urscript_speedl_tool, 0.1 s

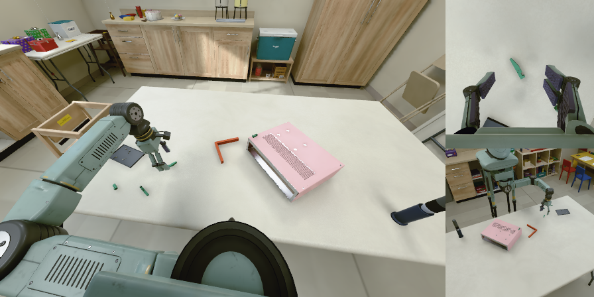R -251 519 395, 20 98 3, 8 1 -100, 88. Base. Camera 583, 0 75 66, 100 0 0

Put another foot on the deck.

speedl(in_tool([0.010, -0.005, 0.024, -0.21, -0.21, 1.16]), a=5)
rq_move(74)
set_base([0.000, 0.000, 0.00])
